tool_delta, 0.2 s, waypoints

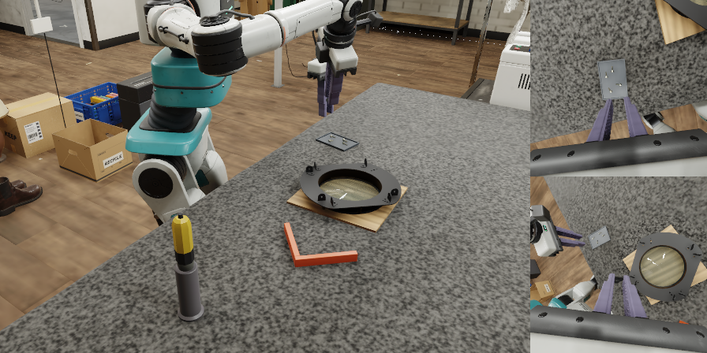R 162 394 1096, 3 91 42, 23 40 -89, 18. L 188 539 1365, 4 100 3, -69 5 -73, 24. Base. Camera 1400, 0 49 87, 100 0 0

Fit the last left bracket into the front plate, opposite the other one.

R532527545487493452497 L500500500500500499500 B500500500
